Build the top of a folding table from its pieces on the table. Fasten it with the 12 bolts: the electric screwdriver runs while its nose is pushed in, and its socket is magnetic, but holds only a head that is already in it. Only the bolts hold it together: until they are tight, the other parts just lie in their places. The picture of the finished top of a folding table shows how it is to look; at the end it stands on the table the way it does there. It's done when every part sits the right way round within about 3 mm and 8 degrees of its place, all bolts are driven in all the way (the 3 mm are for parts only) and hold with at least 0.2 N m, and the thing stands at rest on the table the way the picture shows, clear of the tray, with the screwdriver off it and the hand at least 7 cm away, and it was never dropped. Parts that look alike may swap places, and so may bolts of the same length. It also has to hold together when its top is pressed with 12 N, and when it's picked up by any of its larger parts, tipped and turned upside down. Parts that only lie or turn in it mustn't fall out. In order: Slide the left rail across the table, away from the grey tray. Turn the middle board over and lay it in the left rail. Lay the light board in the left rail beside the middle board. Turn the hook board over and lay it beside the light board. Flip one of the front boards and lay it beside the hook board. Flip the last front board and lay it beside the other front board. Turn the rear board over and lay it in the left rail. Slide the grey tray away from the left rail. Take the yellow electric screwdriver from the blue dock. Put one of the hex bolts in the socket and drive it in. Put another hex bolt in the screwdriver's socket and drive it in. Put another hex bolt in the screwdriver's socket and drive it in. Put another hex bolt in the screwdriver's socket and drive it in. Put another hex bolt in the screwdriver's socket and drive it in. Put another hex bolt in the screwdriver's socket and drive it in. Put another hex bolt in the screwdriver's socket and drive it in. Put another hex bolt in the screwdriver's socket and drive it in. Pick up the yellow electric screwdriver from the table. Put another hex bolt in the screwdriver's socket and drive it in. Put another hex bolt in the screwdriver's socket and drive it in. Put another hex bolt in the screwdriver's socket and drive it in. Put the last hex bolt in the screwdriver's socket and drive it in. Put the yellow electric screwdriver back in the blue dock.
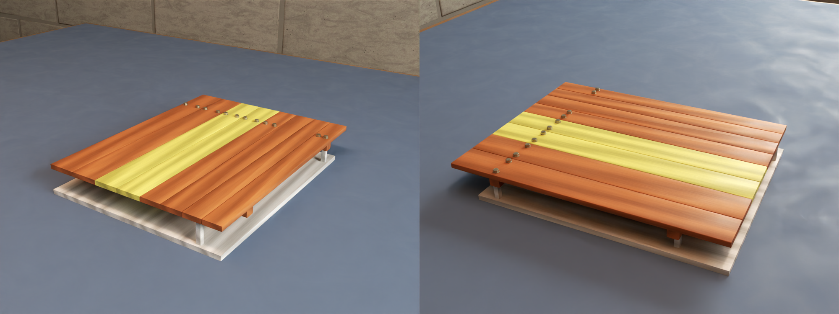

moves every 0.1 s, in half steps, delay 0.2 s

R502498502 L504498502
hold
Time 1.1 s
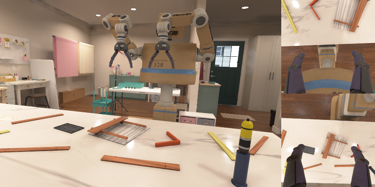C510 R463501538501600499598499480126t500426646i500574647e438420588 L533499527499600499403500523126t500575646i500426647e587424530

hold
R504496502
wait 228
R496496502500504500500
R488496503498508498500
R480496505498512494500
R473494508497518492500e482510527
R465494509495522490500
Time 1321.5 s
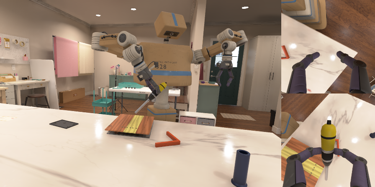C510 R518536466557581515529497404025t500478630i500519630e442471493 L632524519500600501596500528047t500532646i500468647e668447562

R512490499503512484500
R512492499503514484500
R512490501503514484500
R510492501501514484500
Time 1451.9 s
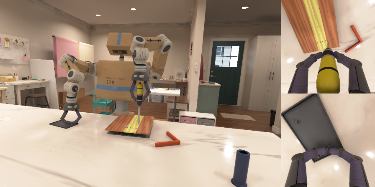C510 R394595502495600508580499560006t500488630i500511631e376498542 L496544473502600501595498468025t500521646i500479646e530466521

hold
hold
hold
R498502504t500502499i500497498
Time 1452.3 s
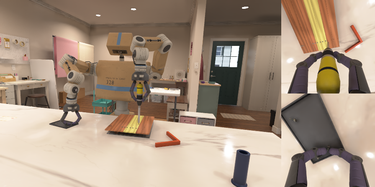C510 R394596502495600508579499561005t500488630i500510630e376499542 L496544473502600500595498468025t500521646i500479646e530466521

R498504504t500504498i500494497
R498506504t500505498i500492496
R498506504
hold
R498500502t500503499
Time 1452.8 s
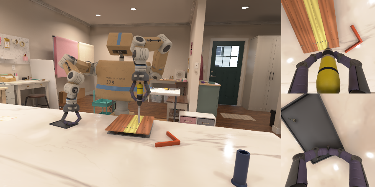C510 R394597502495600508579499561000t500491628i500508628e376500542 L496544473502600500595498468025t500521646i500479646e530466521

hold
hold
R498506504i500495498
hold
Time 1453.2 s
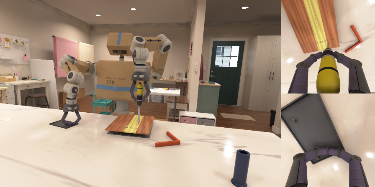C510 R394597502495600508579499561000t500492628i500507628e376500542 L496544473502600501595498468025t500521646i500479646e530466521

hold
hold
hold
hold
hold
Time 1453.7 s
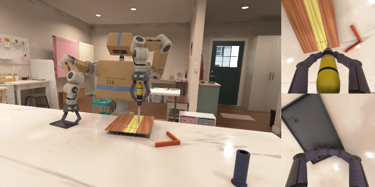C510 R394597502495600508579499561000t500492628i500507628e376500542 L496544473502600500595498468025t500521646i500479646e530466521

R498502504t500502499i500496499
R498498502
R498492502
R500488504
R500486504t500502500i500497499
R500486504
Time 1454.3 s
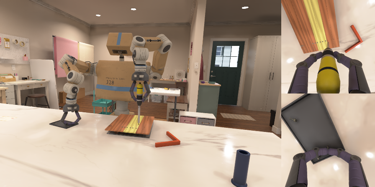C510 R394596502495600508579499561000t500492629i500507629e376499542 L496544472502600501595498468025t500521646i500479646e530466521

Rt500502499
Ri500496499
hold
hold
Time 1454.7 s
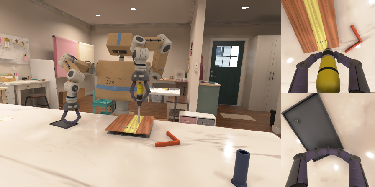C510 R394594502495600508579499561000t500492629i500506629e376498542 L496544473502600500595498468025t500521646i500479646e530466521

Rt500503499i500496498
hold
hold
hold
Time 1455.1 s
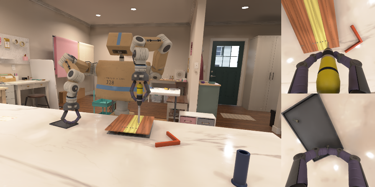C510 R394594502495600508580499561000t500492630i500506630e376498542 L496544473502600500595498468025t500521646i500479646e530466521

hold
hold
hold
hold
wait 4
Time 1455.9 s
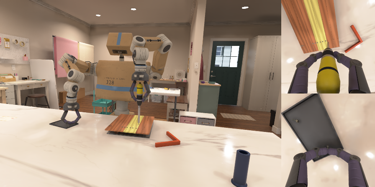C510 R394594502495600508579499561000t500492630i500506630e376498542 L496544473502600500595498468025t500521646i500479646e530466521

hold
hold
hold
hold
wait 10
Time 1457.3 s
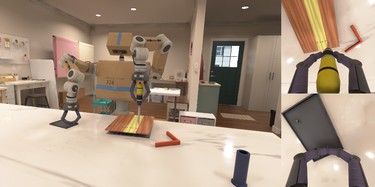C510 R394594502495600508579499561000t500492630i500506630e376498542 L496544473502600500595498468025t500521646i500479646e530466521

hold
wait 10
L500500504
L500508506
L501514508
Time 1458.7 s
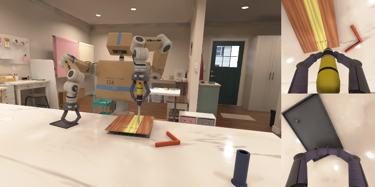C510 R394594502495600508579499561000t500492630i500506630e376498542 L496544473502600500595498468025t500521646i500479646e530466521

L501516508
L500514506
L500508504
hold
